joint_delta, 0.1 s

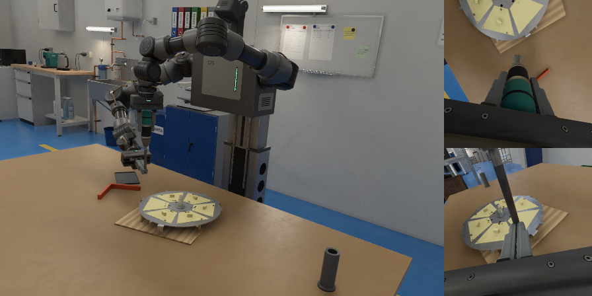R joints 51 43 -99 100 10 9 -128, 496 -63 883, 33 91 -25, 94 -34 0, 1. L joints 110 -9 -108 83 -71 22 67, 500 -51 1053, 0 0 -100, 90 -43 0, 36. Torso joints 790. Base. Camera 1362 953 1353, -77 -58 -26, -61 79 7

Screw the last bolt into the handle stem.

R499500500500502500497499 L501500501501500501500464 B500500500
